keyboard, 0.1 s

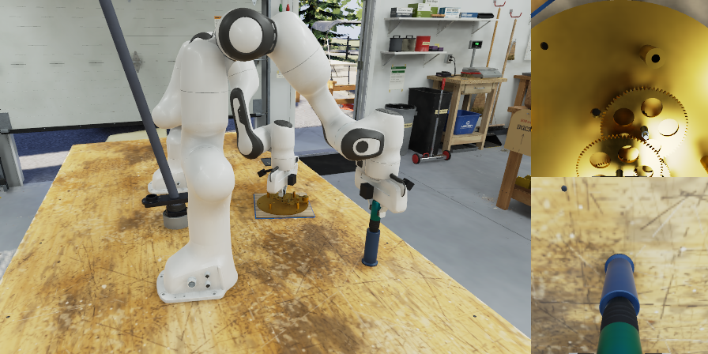R 322 475 954, 0 100 0, 31 0 -95, 30. L 69 597 1347, 1 100 1, 48 -2 88, 3. Camera 654, 0 37 93, 100 0 0

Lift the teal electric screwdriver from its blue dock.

R> x29 L> x3
